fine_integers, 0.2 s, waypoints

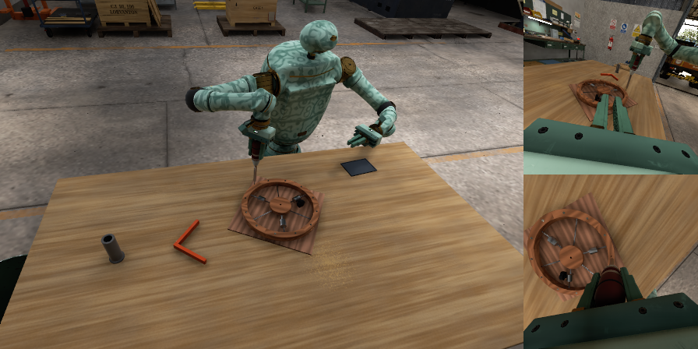R 396 -425 970, 5 -9 -99, -87 -50 0, 35. L 497 -21 962, 7 -99 -9, -100 -7 0, 10. Base. Camera 1128 -873 1631, -62 41 -66, 50 86 6
39611,-42458,96953,26678,-15460,1367,3460,49720,-2082,96179,13250,-12369,12121,1011,0,0,0

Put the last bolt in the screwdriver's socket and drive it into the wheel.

39781,-42633,96800,26679,-15460,1371,2467,49709,-2067,96186,13232,-12364,12144,1011,0,0,0
